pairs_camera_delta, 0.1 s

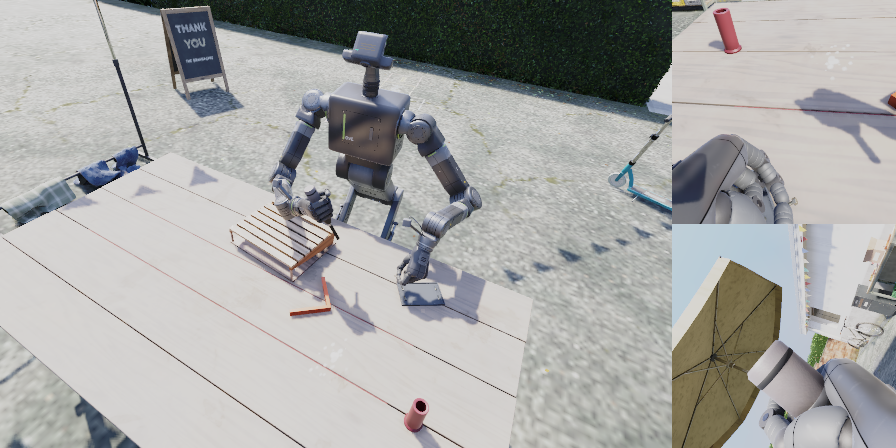R 0 -87 1059, 89 -39 -25, 1 55 -83, 0, tips 36 63 103, 20 35 72, 5 33 72, -9 29 68, -21 28 67. L 208 183 1186, -50 55 66, 5 -75 66, 0, tips 18 -40 105, 19 -53 107, 6 -45 63, -10 -43 56, -22 -42 51. Base. Camera 948, 5 -76 -65

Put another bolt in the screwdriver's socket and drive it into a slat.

R: position x=+24 y=+8 z=-4 rotation rx=+0.0 ry=-0.2 rz=+0.3 thumb thumb_x=-2 thumb_y=+2 thumb_z=-1 index index_x=+2 index_y=+11 index_z=-16 middle middle_x=+0 middle_y=+10 middle_z=-14 ring ring_x=-2 ring_y=+13 ring_z=-17 little little_x=+0 little_y=+11 little_z=-20 | L: position x=-21 y=-15 z=+4 rotation rx=+5.2 ry=-6.9 rz=+14.8 thumb thumb_x=+1 thumb_y=-4 thumb_z=-2 index index_x=+0 index_y=+4 index_z=-2 middle middle_x=+0 middle_y=+0 middle_z=+0 ring ring_x=+0 ring_y=+0 ring_z=+0 little little_x=+1 little_y=+1 little_z=+1 | base forward=+0 left=+0 turn_left=+0.0
